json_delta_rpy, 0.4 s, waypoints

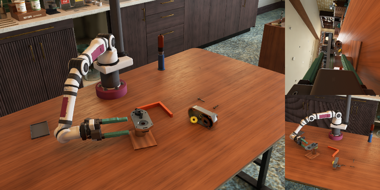R 422 -195 88, 50 86 1, 1 1 -100, 52. Camera 1208 -676 737, -70 52 -49, 61 79 -5

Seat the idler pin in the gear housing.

{"arm": {"position": {"x": -4.8, "y": -5.0, "z": 57.1}, "rotation": {"roll": -3.8, "pitch": 2.2, "yaw": 0.1}, "grip": 0.33}}
